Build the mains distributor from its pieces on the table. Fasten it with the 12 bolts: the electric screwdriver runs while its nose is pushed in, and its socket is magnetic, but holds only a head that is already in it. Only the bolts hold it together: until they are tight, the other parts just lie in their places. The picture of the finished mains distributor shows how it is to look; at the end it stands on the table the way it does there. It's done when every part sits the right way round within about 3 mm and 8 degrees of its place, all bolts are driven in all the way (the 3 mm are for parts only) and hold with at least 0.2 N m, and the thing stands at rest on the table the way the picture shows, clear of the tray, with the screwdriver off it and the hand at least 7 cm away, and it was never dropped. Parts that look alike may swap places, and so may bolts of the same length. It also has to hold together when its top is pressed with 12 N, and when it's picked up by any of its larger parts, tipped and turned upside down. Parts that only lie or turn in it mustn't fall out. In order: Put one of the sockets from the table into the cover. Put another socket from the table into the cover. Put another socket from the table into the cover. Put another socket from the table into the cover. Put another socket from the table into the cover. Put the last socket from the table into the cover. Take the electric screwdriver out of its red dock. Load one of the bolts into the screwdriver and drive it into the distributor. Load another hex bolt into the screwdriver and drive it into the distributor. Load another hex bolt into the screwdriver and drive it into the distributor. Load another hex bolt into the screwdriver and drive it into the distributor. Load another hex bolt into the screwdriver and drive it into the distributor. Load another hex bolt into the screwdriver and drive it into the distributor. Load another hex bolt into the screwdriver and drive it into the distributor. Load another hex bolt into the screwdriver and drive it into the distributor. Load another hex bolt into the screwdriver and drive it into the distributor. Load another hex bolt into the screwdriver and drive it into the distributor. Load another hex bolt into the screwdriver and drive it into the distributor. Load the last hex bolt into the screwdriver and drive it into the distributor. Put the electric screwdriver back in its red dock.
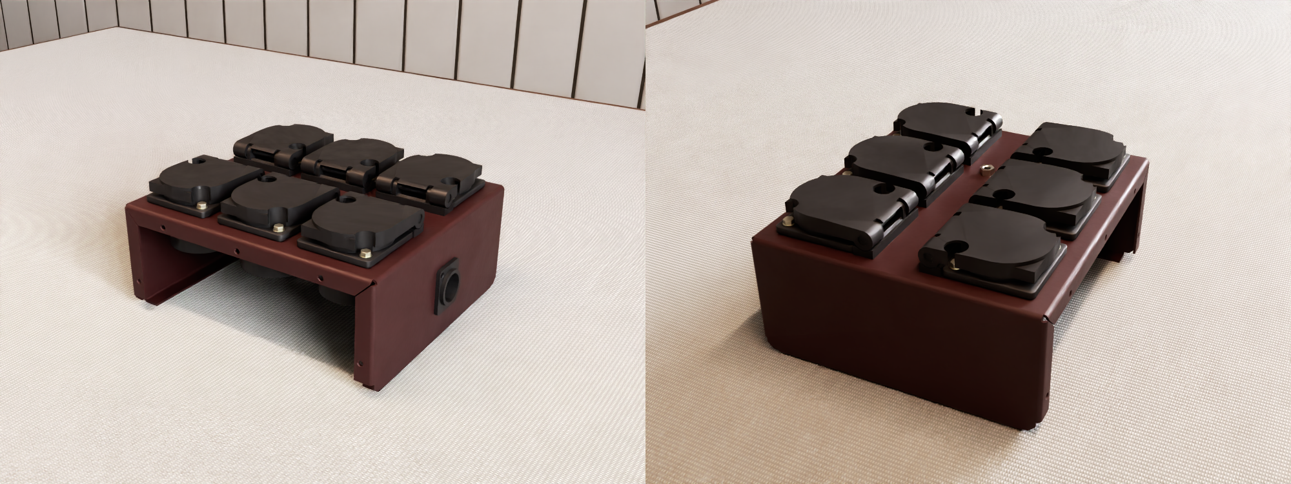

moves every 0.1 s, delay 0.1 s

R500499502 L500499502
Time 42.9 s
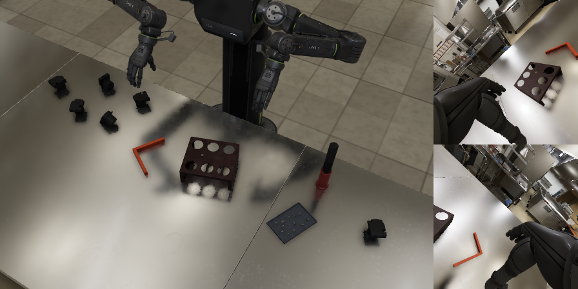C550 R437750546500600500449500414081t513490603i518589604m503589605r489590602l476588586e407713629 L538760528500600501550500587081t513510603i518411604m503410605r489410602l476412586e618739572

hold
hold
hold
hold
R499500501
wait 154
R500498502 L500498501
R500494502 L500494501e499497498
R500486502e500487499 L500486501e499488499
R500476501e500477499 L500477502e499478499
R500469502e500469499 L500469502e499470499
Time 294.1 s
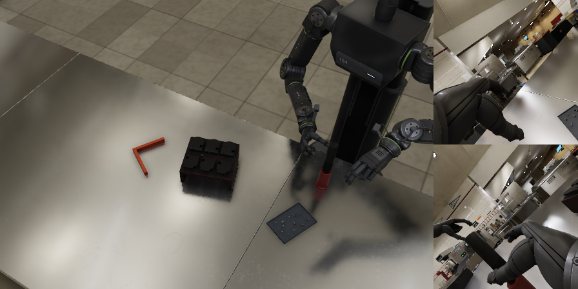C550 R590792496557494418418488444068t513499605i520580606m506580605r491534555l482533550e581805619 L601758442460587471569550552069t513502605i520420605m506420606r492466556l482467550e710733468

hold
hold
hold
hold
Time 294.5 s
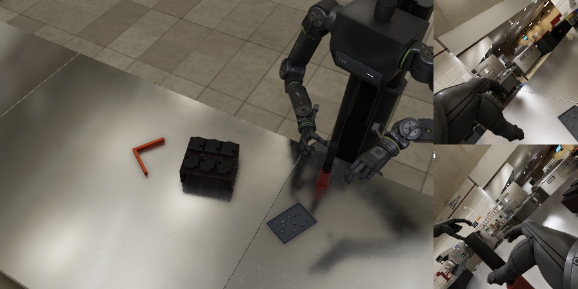C550 R590792496557494418418488444068t513499605i520580606m506580605r491534555l482533550e581805619 L600758442460587471569550552069t513502605i520420605m506420606r492466556l482467550e710733468

hold
hold
hold
hold
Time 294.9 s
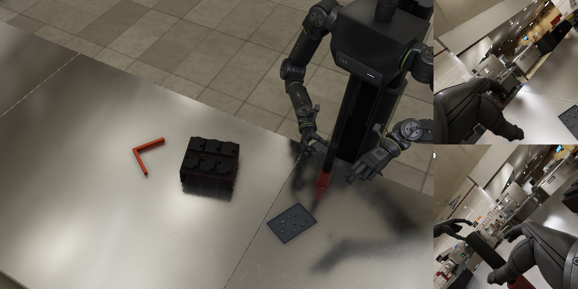C550 R590792496557494418418488444068t513499605i520580606m506580605r491534555l482533550e581805618 L601758442460587471569550552069t513502605i520420605m506420606r492466556l482467550e710733468

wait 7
R500499501
R500499499
hold
R500499499
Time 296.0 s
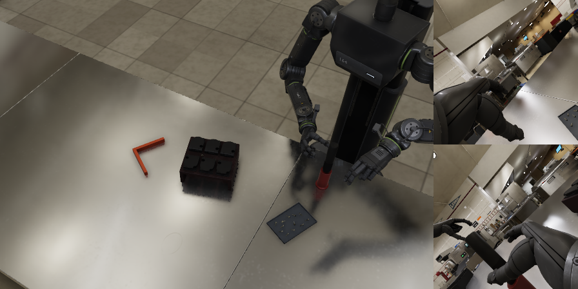C550 R590792495557494418418488444068t513499605i520580606m506580605r491534555l482533550e581805618 L601758442460587471569550552069t513502605i520420605m506420606r492466556l482467550e710733468

hold
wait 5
Ri500501500
Rt500497500i499504500m499502500r500498506l501500501
Rt500494499i499506499m499506500r499504527l502497513
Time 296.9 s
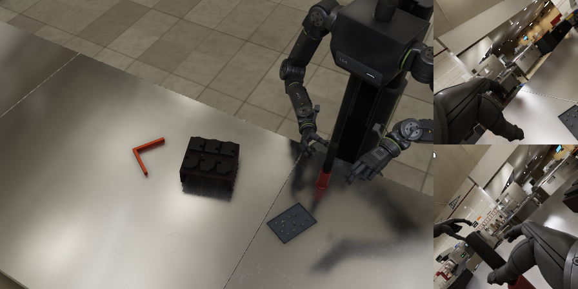C550 R590792495557494418418488444069t513499605i520580606m506580605r491534556l482533550e581805618 L601758442460587471569550552069t513502605i520420605m506420606r492466556l482467550e710733468

Rt500492499i498507499m498508500r498530545l499512535
Rt500493499m498508500r495551538l494541537
Ri499503499r499551517l493552521
Rr501525502l496541501
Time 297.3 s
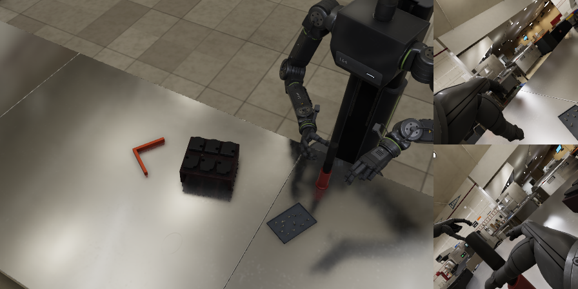C550 R590792495557494418418488444081t513490603i518589604m503589606r487570604l479557591e581805618 L601758442460587471569550552069t513502605i520420605m506420606r492466556l482467550e710733468

Rr502512498
Rl500508496
hold
hold
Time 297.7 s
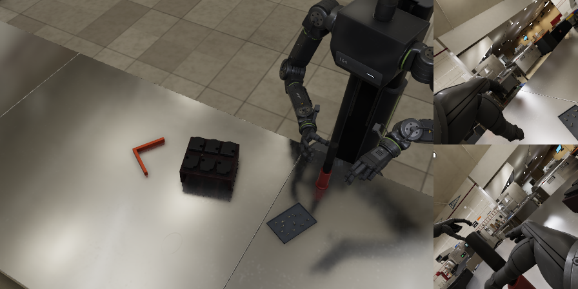C550 R590792495557494418418488444081t513489603i518586605m503590606r490590602l477586587e581805618 L601758442460587471569550552069t513502605i520420605m506420606r492466556l482467550e710733468

Lt500502500i498497500m499508499
Lt500505500i496494500m498528488
Lt500507499i494493499m499540469
Lt500507498i494495498m501529463
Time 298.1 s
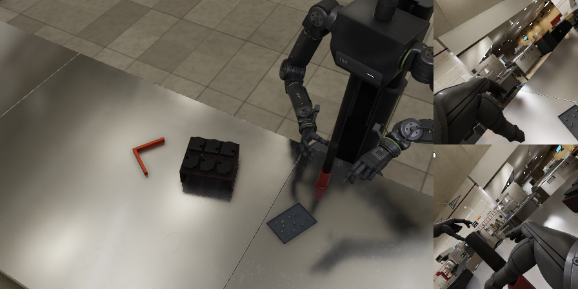C550 R590792495557494418418488444081t513489603i518586605m503590606r490590602l476588586e581805618 L601758442460587471569550552065t512505605i517415605m504441598r492466556l482467550e710733468

Lt500504499m501514475
Li499498499
Li500497499m500502494
hold
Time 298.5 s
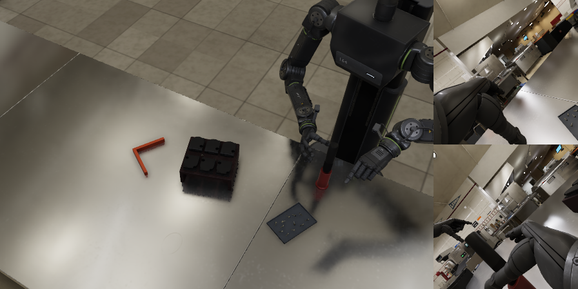C550 R590792495557494418418488444081t513489603i518586605m503590606r490590602l476588586e581805618 L601758442460587471569550552059t512511603i513414605m505464567r492466556l482467550e710733468

hold
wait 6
R501499500t500502501i500501500m500498500r500498500l500499501 Lt500497501i500504501
R505499494e507502492 Lt500492501i500509499
R510498486499500500500t500505501i500498500m500496500r500496500l500498501 Lt500489497i500512493
